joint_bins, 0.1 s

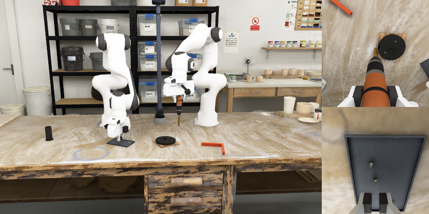R joints 21 16 -4 156 10 8 -56, 436 -269 37, 0 0 -100, -88 47 0, 10. L joints 18 -11 18 140 4 51 57, 434 93 272, 0 0 -100, 41 -91 0, 32. Camera 2013 -113 618, -97 6 -24, 6 100 0

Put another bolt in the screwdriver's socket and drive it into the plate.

127 130 129 128 129 126 128 31 128 128 128 128 128 128 128 0
